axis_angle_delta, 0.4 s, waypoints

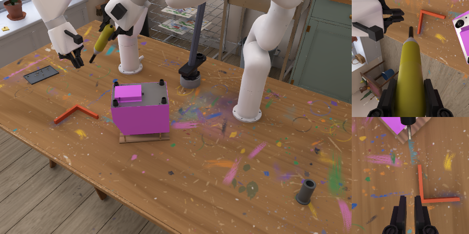R 420 -284 243, 0 44 -90, 100 -8 -4, 10. L 424 -74 438, 27 -56 -78, -8 79 -60, 33. Camera 1132 649 928, -63 -41 -66, -55 84 1

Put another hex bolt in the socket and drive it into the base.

right position: -1.6 -7.7 -3.4; rotation: -0.14 0.42 -0.90 29.1
left position: -1.2 7.7 2.5; rotation: 0.96 0.09 0.27 16.3; gripper: 0.0
